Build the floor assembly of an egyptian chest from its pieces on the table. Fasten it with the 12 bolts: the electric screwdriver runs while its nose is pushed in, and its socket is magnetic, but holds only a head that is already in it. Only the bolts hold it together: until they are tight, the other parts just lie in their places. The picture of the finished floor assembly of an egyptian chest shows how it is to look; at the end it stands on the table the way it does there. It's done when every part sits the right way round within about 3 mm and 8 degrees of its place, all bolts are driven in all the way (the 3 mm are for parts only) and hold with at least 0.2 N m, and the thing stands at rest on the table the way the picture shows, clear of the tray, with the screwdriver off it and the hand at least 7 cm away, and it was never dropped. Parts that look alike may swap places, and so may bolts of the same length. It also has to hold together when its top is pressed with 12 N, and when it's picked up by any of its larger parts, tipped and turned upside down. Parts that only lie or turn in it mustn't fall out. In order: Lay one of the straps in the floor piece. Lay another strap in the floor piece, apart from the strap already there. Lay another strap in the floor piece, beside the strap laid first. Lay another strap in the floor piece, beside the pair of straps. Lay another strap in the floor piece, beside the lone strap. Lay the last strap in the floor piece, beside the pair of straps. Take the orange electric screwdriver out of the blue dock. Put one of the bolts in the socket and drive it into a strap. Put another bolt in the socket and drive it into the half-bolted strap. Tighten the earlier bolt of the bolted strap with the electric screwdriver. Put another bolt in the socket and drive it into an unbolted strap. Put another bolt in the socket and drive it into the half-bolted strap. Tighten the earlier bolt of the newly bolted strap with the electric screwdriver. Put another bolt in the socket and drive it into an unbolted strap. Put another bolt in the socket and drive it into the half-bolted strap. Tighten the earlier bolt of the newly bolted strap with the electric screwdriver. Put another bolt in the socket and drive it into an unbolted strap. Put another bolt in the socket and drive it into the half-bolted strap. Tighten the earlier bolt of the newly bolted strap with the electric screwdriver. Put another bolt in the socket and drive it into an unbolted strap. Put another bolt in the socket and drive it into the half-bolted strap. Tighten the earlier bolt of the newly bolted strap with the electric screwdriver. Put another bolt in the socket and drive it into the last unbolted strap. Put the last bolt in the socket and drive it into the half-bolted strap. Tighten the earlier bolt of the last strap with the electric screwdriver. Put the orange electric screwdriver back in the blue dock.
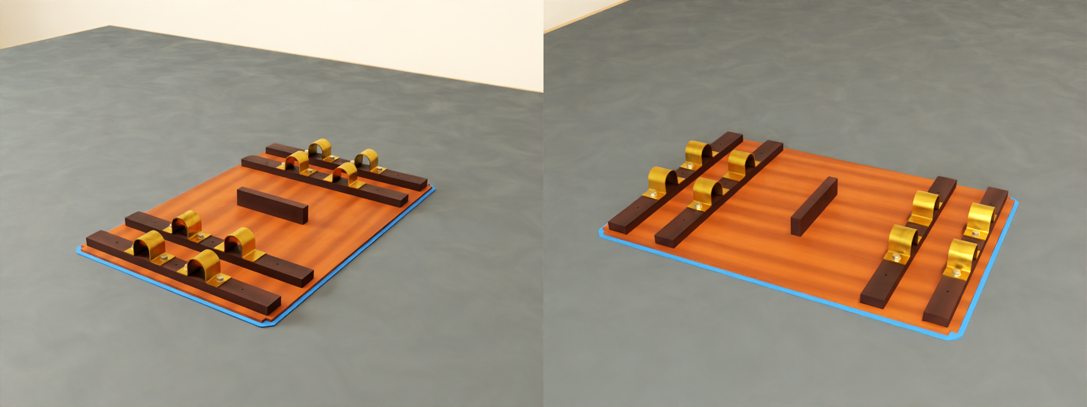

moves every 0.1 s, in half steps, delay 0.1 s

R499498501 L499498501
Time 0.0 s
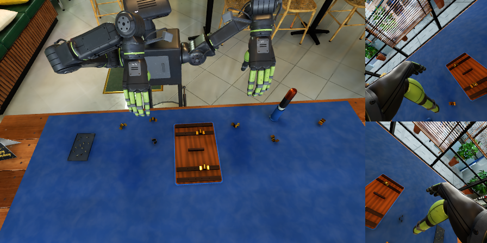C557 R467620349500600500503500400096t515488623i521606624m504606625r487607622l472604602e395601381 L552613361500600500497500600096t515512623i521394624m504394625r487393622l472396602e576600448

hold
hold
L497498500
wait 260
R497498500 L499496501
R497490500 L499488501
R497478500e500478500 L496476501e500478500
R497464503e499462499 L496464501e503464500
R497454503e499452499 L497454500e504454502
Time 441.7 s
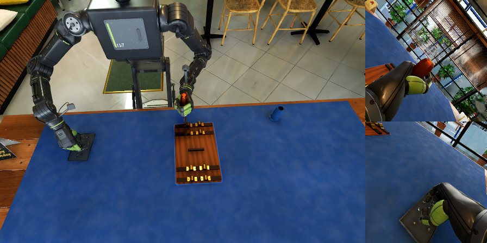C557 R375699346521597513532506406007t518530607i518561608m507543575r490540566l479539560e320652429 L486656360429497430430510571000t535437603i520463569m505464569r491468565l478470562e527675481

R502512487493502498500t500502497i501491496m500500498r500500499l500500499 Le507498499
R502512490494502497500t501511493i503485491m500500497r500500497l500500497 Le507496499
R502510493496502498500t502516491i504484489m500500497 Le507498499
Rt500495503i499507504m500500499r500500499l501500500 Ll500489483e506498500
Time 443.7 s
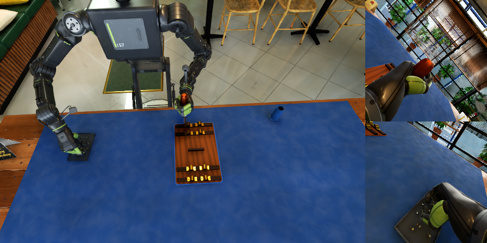C557 R375703343524597508531500405002t517534606i518559608m507543574r490540566l479539559e322655430 L486656360429497430430510571000t535437603i520463569m506464569r491468564l479470562e527675481

R506510494
R506512494500498500500
R504512496
R501510499 Li501490489
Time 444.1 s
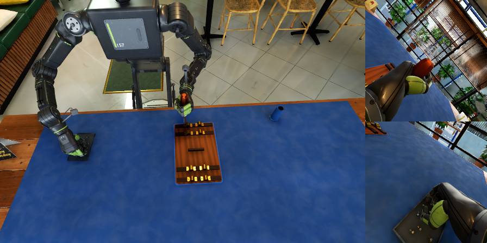C557 R376705342524597508532500405002t517534606i518559608m507543574r490540566l479539559e323656429 L486656360429497430430510571000t535437603i520463569m506464569r491468564l478470562e527675481

R501506501
R501504501
hold
hold
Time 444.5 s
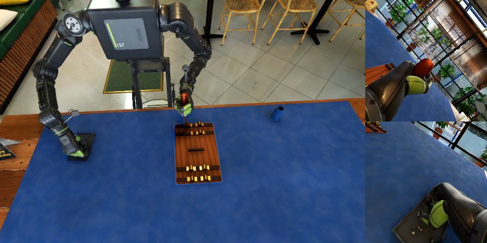C557 R376707342524597508532500405001t517535606i518559608m507543574r490540566l479539559e323657428 L486656360429497430430510571000t535437603i520463569m506464569r491468564l478470562e527675481

hold
hold
Rt500500501
hold
Lm500490488
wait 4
R500502500
hold
Lr498489488
hold
Rt500501500i500499500 Li501490489
Rt500504500i501495500
hold
Ri501495500
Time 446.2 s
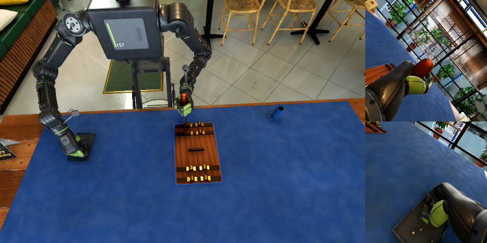C557 R376707342524597508532500405000t518537606i519556608m507543574r490540566l479539559e324657428 L486656360429497430430510571000t535437603i520463569m506464569r491468565l478470562e527675481

Rt500502500i500496500
Ri499500500 Lr499489487
Rt500503500
Rt500499500i500499500
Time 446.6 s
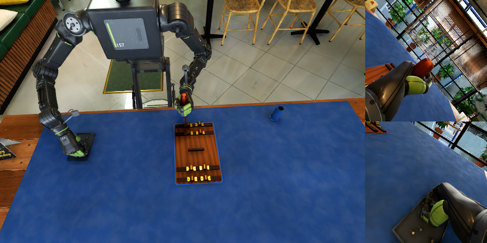C557 R376707342524597508532500405000t518539606i519553608m507543574r490540566l479539559e324657428 L486656360429497430430510571000t535437603i520463569m506464569r491468565l478470562e527675481

Rt500499500m500500499r500500499l500500499
R501502501m500500498r500500498l500500498
R501502501m500500497r500500497
Rr500501498
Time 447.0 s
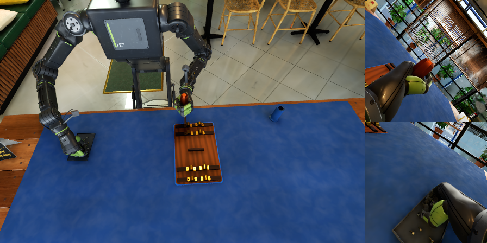C557 R376707342524597508532500405000t518539606i519552608m507543572r490540565l478539558e324657428 L486656360429497430430510571000t535437603i520463569m506464569r491468565l478470562e527675481

hold
Rt500501500
Rr500500499l501500499 Lm499490489
hold
hold
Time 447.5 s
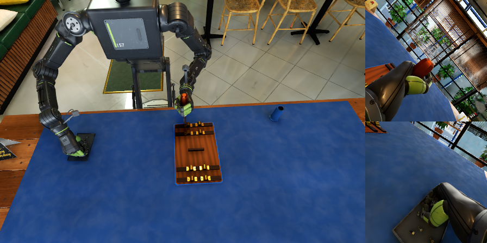C557 R376707342524597508532500405000t518539606i519552608m507543571r490541563l479539557e324657428 L486656360429497430430510571000t535437603i520463569m505464569r491468565l478470562e527675481

Ri500499500
hold
hold
Lm500490489
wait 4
R501500501 Lr499489487
hold
R501498501
R501496501
R501494501
Ri500499499
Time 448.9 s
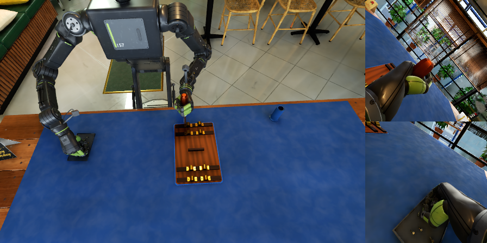C557 R377707342524597508532500405000t518539606i519552608m507543571r490541562l479539556e324657428 L486656360429497430430510571000t535437603i520463569m505464569r491468565l478470562e527675481

R500496500
hold
hold
hold
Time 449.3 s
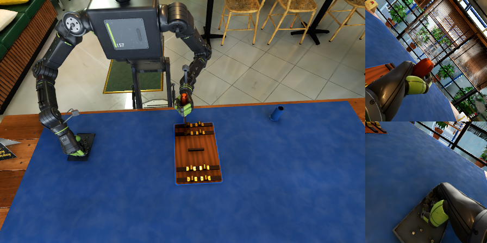C557 R377706342524597508532500405000t518539606i519552608m507543571r490541562l479539556e323657428 L486656360429497430430510571000t535437603i520463569m505464569r491468565l478470562e527675481

Lm500490488
hold
R500496500t500503498i500497498m500500499
R500492500t501504498i501496498m500500497r500501498l500501498
R501486501r500500497
R500480503m500500497r500500497l500500498
R499480501m500500497r500500497l500500498
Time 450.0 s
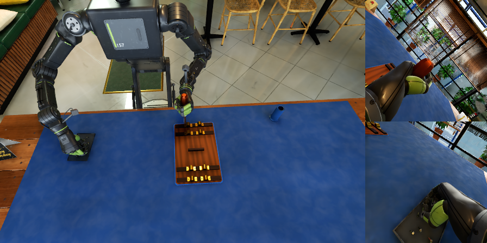C557 R377704342524597508532500405000t518539606i520552608m507543568r490541560l479540554e323656428 L486656360429497430430510571000t535437603i520463569m505464569r491468565l478470562e527675481

R500484500l500501498 Ll499490484
R501488501m500501498r499501498
Rm500501498l500501499
Rr500501499
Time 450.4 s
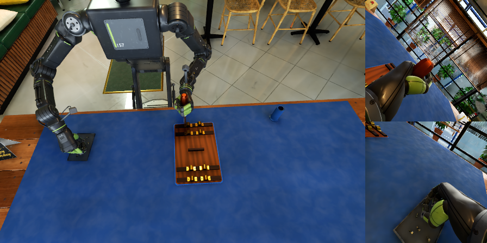C557 R377702342524597508532500405000t518539606i520552608m507544565r490542557l479541552e322655428 L486656360429497430430510571000t535437603i520463569m505464569r491468565l478470562e527675481

Rr500501499
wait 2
Rt500505498
hold
R500498500
Ll500489484
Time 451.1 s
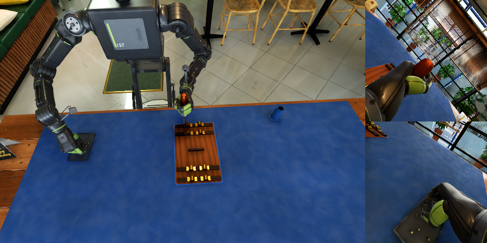C557 R377702342524597508532500405000t518539606i520552608m507544564r490542557l478541552e322655428 L486656360429497430430510571000t535437603i520463569m505464569r491468565l478470562e527675481

hold
hold
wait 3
R500502500t501503498
R500508500i500497499m500500501r500500501
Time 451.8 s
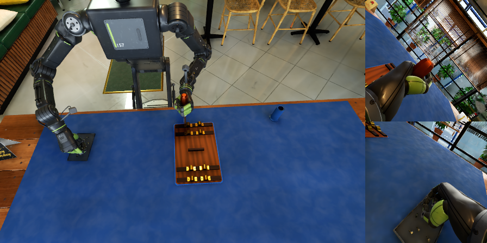C557 R376702342524597508532500405000t518539606i520552608m507544564r490542557l478541552e322655428 L486656360429497430430510571000t535437603i520463569m505464569r491468565l478470562e527675481

R501514501l500500501
R501518501i500498499m500500502r500500502
R501516501t500503498l501499501
R501512501m499500502r500499501l501499501
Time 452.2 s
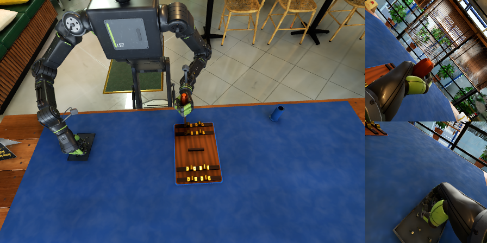C557 R377705342524597508532500405000t518539606i519551608m507544565r490542558l478541553e323656428 L486656360429497430430510571000t535437603i520463569m505464569r491468565l478470562e527675481

R500506500r500499501
R500502500l500500501 Lm500490489
Rm500500501r500500501
hold
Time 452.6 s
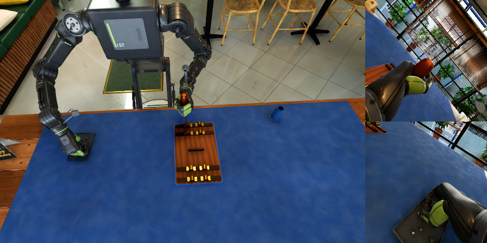C557 R377707342524597508532500405000t518539606i519552608m506544567r490541560l478541554e323657428 L486656360429497430430510571000t535437603i520463569m506464569r491468565l478470562e527675481

R501498501
Rm500500501
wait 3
Rt500502499i500499499
Rt500501500i500499500
Rt500499500i500501500 Ll499490484
Rt500496500i500503500
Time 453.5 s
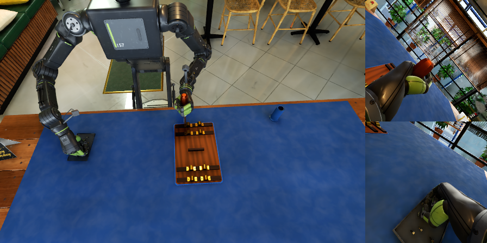C557 R377707342524597508532500405000t518539606i519552608m506544568r490541560l478541554e323657429 L486656360429497430430510571000t535437603i520463569m506464569r491468565l478470562e527675481

Rt500494500i499506500
Rt500497500i499507500m500500502r500500502l500500502
hold
Ri500502500m500500502r500500502
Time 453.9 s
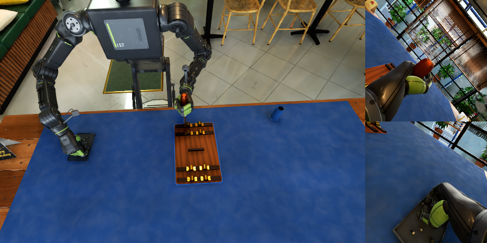C557 R377707342524597508532500405001t518535606i518557608m506544568r490541561l478540555e323657428 L486656360429497430430510571000t535437603i520463569m506464569r491468565l478470562e527675481

Rm500500502r500500502l500500502
Rm500500502r500500502
Rm500500502r500500502l500500502
R500494503m500500502r500499503l501499502
R498490504m500500502
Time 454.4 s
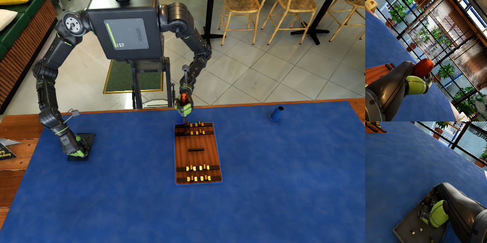C557 R377707342524597508532500405002t518535606i518559608m506544572r490541564l478540558e323657428 L486656360429497430430510571000t535437603i520463569m506464569r491468565l478470562e527675481

R496486507m500500502
R494484508
R496484507
R498488504 Ll500489484
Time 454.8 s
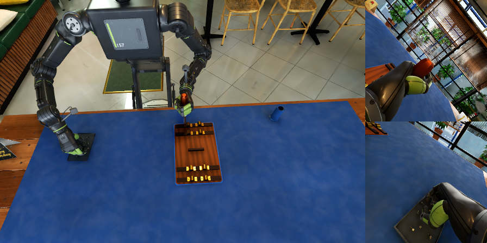C557 R376704343524597508532500405001t518535606i518559608m506544574r490540566l479539559e322655429 L486656360429497430430510571000t535437603i520463569m506464569r491468565l478470562e527675481

R500492503
hold
hold
hold
hold
hold
hold
hold
Lm499490488
hold
hold
hold
hold
hold
hold
Ll499490484
Lm500490488
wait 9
Lm500490489
hold
hold
Ll500489484
hold
hold
Rt499497500i499502500
R499496501501502501500t499486501i498514499
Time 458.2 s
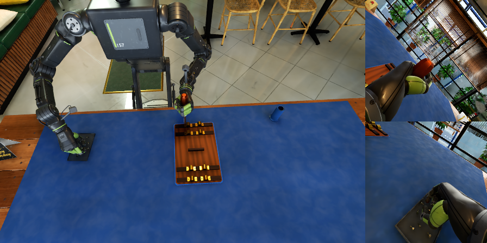C557 R376703344524597508532500405001t518535606i518559608m506544574r490540566l479539559e321655430 L486656360429497430430510571000t535437603i520463569m505464569r491468565l479470562e527675481

R497490503503506503500t498480505i497524508
R493482504506512503500t499480513i497530517 Le504498499
R489478505510518502500t500478516 Le504498499
R487476507513522502500t499485512i500509507 Le507498499
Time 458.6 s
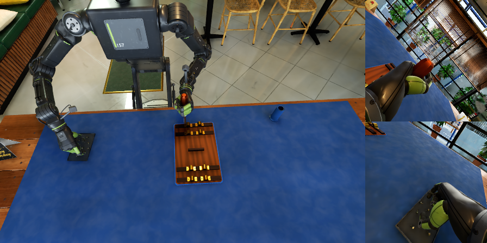C557 R375701344523597509528503404033t516516613i515584619m506544574r490540566l479539559e321654430 L486656360429497430430510571000t535437603i520463569m505464569r491468565l479470562e527675481

R487478510514524503500t500492504 Le507498499
R487482507511520503500t499497501 Le507498499
R490488504507514502500 Le507498499
R494494503506508500500t499499500 Le507498499
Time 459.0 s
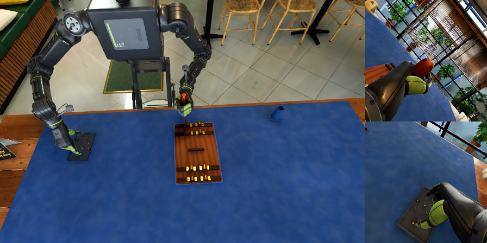C557 R371697346523596514510512401052t516501625i515593626m506544574r490540566l479539559e320652429 L486657360429497430430509571000t535437603i520463569m505464569r491468565l479470562e527675481

R499496501503504500500 Li502490488e506496500
R501498501 Le506496500
Le506498500
Ll499490484e507498499
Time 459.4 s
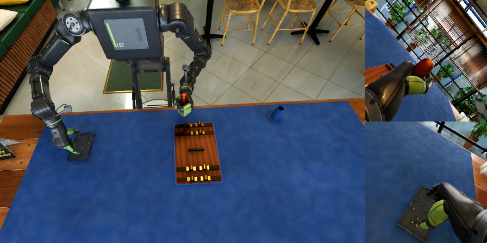C557 R371696346523596515507514401053t515501625i515593626m506544574r490540566l479539559e320652429 L486656360429497430430510571000t535437603i520463569m506464569r491468565l479470562e527675481

Le507498499
Le507498499
Le507498499
Li501490489e507498499
Le506498500
Le506496500
Le506496500
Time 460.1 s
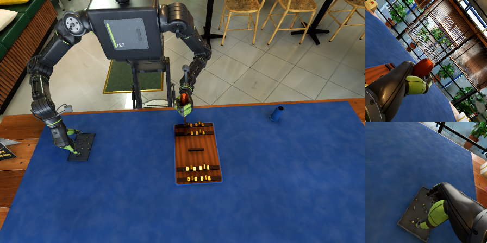C557 R371696346523596516507514401053t515501625i515593626m506544574r490540566l479539559e320652429 L486656360429497430430510571000t535437603i520463569m506464569r491468565l478470562e527675481

Le507498499
Le507498499
Le507498499
Le506498500
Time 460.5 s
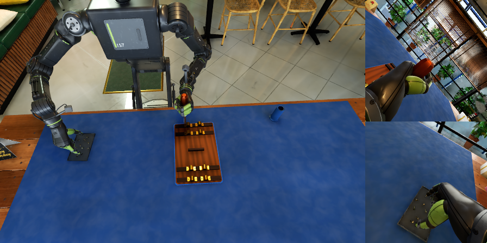C557 R371696346523596516507514401053t515501625i515593626m506544574r490540566l479539559e320652429 L486656360429497430430510571000t535437603i520463569m506464569r491468565l478470562e527675481

Le506498500
R497502503 Le507498499
R493508504 Ll500489484e507498499
R490514507 Le507496499
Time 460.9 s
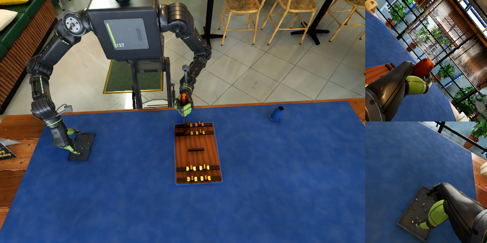C557 R370697346523596515507514401053t515501625i515593626m506544574r490540566l479539559e319652430 L486657360429497430430509571000t535437603i520463569m506464569r491468565l478470562e527675481

R491516505 Le506496500
R496514501 Le506498500
R500508497 Le507498499
R504502496 Le507498499
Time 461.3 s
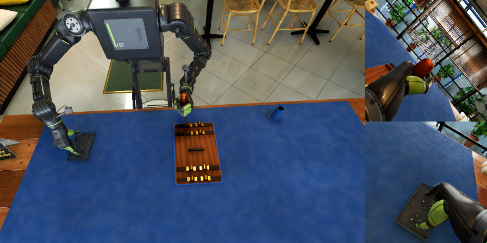C557 R369700347523596516507514401053t515501625i515593626m506544574r490540566l479539559e319652431 L486657360429497430430510571000t535437603i520463569m506464569r491468565l479470562e527675481

R509498492 Li501490489e507498499
R512498492 Le506498500
R513498493 Le506498500
R514498498 Le506498500
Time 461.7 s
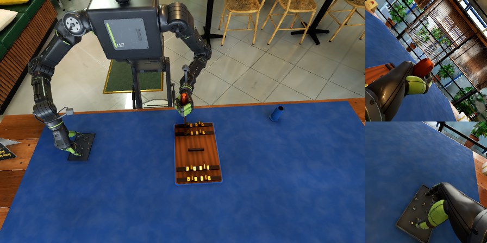C557 R371700345523596516507514401053t515501625i515593626m506544574r490540566l479539559e321653429 L486656360429497430430510571000t535437603i520463569m506464569r491468565l479470562e527675481

R514498500 Le507498499
R514498503 Le507496499
R513498505 Le507496499
R513498507 Ll499490484e506498500
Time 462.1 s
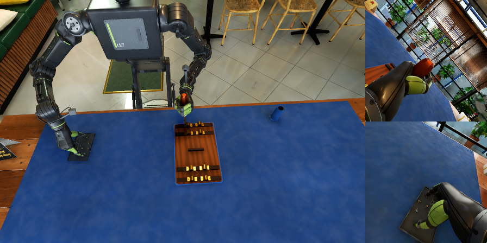C557 R374700345523596515507514401053t515501625i515593626m506544574r490540566l479539559e322655428 L486656360429497430430510571000t535437603i520463569m506464569r491468565l479470562e527675481

R511498509 Le506498500
R507498507 Le507498499
R503498506t500503499i500497499 Le507498499
R501490504t500507495i500489488 Le507498499
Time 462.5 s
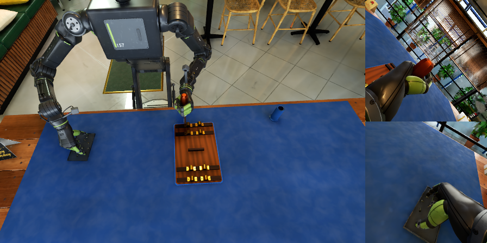C557 R375700347523596516507514401052t515501624i515592625m506544574r490540566l479539559e322655428 L486657360429497430430509571000t535437603i520463569m506464569r491468565l478470562e527675481

R500482500t500511488i500488486 Le507496499
R500482497497500500500t501511484i502490485 Le507496499
R500488494t501510487i502490492 Le504498499
R499496493496500498500t501512493i501490496 Le504498499
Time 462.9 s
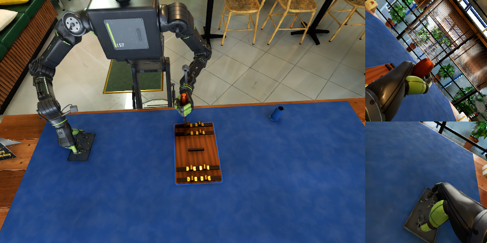C557 R375697346523596514507513401029t516515609i516576609m506544574r490540566l479539559e322654428 L486656360429497430430510571000t535437603i520463569m506464569r491468565l478470562e527675481

R499500490493500498500t501510497i501490499 Lm500490488e507498499
R497506489492500500500t501511499i501488500 Le507498499
R499508487492500500500i501490500 Le507498499
R499508487492500500500i501495500 Le507498499
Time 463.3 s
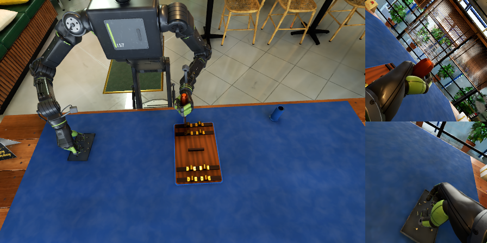C557 R375698344524597510507508401011t517527606i518564608m506544574r490540566l479539559e322655429 L486657360429497430430510571000t535437603i520463569m506464569r491468565l478470562e527675481

R499510487492500500500t500505500i500497500 Le507498499
R499512487493500498500t500502500i500498499 Ll500489484e506496500
R497514489494500500500t501504497i502490495m500500498r500500498l500500499 Le506496500
R497510491494500500500t502512493i504484491m500500497r500500497l500500497 Le506498500
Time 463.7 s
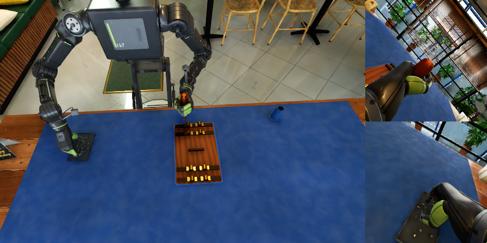C557 R375701341525597504508503400004t517532606i518559607m506544574r490540566l479539559e323656429 L486656360429497430430510571000t535437603i520463569m506464569r491468565l478470562e527675481

R500508494t502515491i503484490m500500497r500500497 Le507498499
R500502497497500500500t499497503i498508505m500500502r500500502l500500501 Le507498499
Rt499497503m500500502r500500502l500500502 Le507498499
Rm500500502r500500502 Le504498499
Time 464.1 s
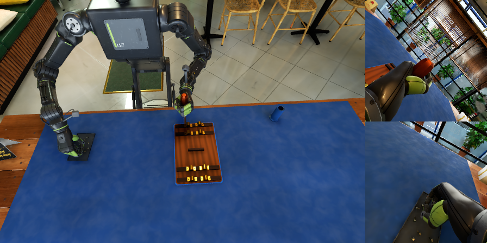C557 R374703339525597502508500400000t518536605i519556607m507544573r490540565l479539558e323657430 L486657360429497430430509571000t535437603i520463569m506464569r491468565l479470562e527675481

Rt500498502m500500501l500500501 Le506498500
Rt500499501i500501500 Le507498499
Le507498499
Le507496499
Lm499490489e506496500
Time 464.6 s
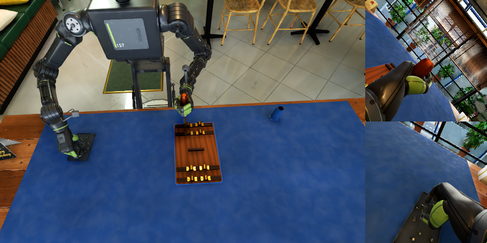C557 R374703339525597502508500400002t518534606i518559608m507544574r490540566l479539559e323658430 L486656360429497430430509571000t535437603i520463569m506464569r491468565l479470562e527675481

Le506498500
R501500501 Le507498499
Ll499490484e507498499
Le507498499
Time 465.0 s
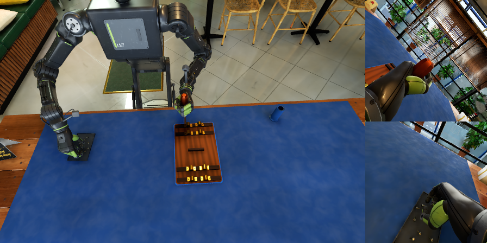C557 R374703339525597502508500400002t518534606i518559608m507544574r490540566l479539559e323657430 L486657360429497430430509571000t535437603i520463569m505464569r491468565l478470562e527675481

Le506498500
Le507496499
R500500500 Le507496499
R500504497500498500500 Le506498500
R502508496 Le504498499
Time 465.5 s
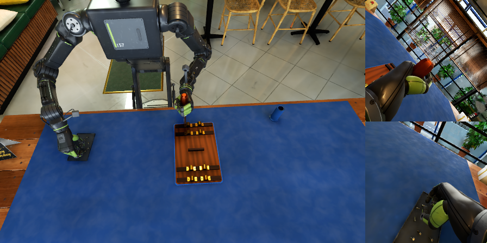C557 R374703339525597502508500400002t518534606i518559608m507544574r490540566l479539559e324658429 L486656360429497430430510571000t535437603i520463569m505464569r491468565l478470562e527675481

R503512494 Lm500490489e507498499
R503514494 Le507498499
R502512496500498500500 Le507498499
R500506497 Le506498500
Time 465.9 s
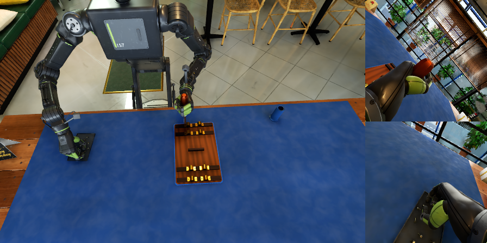C557 R375706338525597503509500400002t518534606i518559608m507544574r490540566l479539559e325659429 L486657360429497430430509571000t535437603i520463569m505464569r491468565l478470562e527675481

R500504500 Le506498500
Le507498499
Ll500489484e507496499
Le507496499
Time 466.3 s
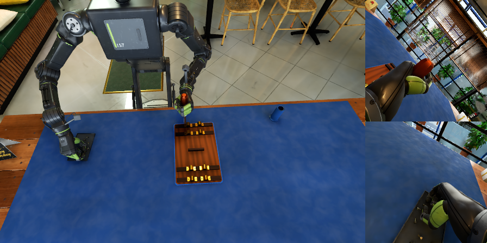C557 R375707338525597503509500400001t518535606i518559608m507544574r490540566l479539559e325659429 L486656360429497430430509571000t535437603i520463569m505464569r491468565l478470562e527675481

Lr498489487e506498500
Le506498500
Lm500490488e507498499
Le507498499
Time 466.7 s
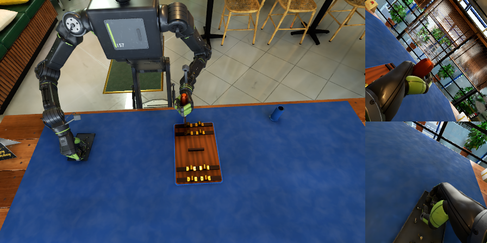C557 R375707338525597503509500400001t518535606i518559608m507544574r490540566l479539559e325659429 L486656360429497430430510571000t535437603i520463569m505464569r490468565l479470562e527675481

Le507498499
hold
Lr499489487
R500500500
R500502500t500500501
hold
Ri499501501
Rt499500501
Ri500501500
Rt500504500i501495500
Ll499490484
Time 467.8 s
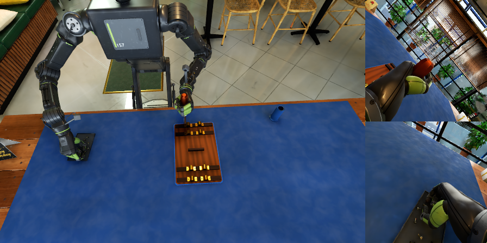C557 R375707338525597502509500400001t518535606i518559608m507544574r490540566l479539559e325659429 L486656360429497430430510571000t535437603i520463569m505464569r491468565l479470562e527675481

hold
Rt500502500i500495500
hold
Rt500503500
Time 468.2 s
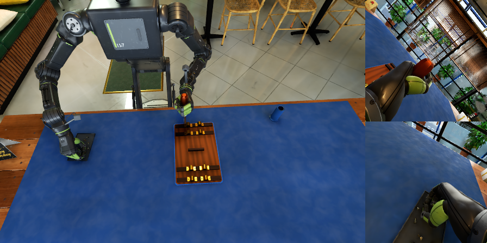C557 R375707338525597502509500400000t518539606i519553608m507544574r490540566l479539559e325659429 L486656360429497430430510571000t535437603i520463569m505464569r491468565l478470562e527675481

Rt500500499i500499499
Rm500500498r500500499l500500499
Rr500500498l500500498
Rm500500497r500500497 Lm500490489
